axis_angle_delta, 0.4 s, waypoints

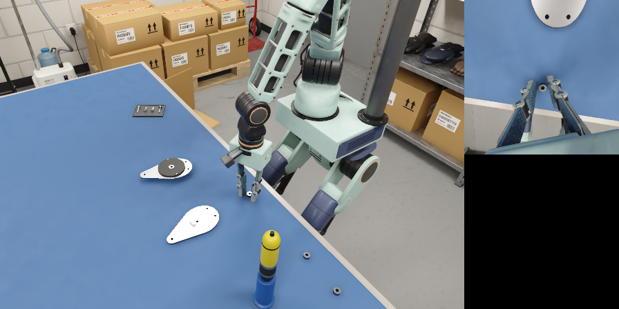R 341 90 21, 0 0 -100, 43 -90 0, 25. Camera 769 656 752, -42 -64 -64, -84 54 1

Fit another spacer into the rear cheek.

position: 0.0 0.0 -0.1; rotation: -0.02 0.24 -0.97 0.4; gripper: 1.2
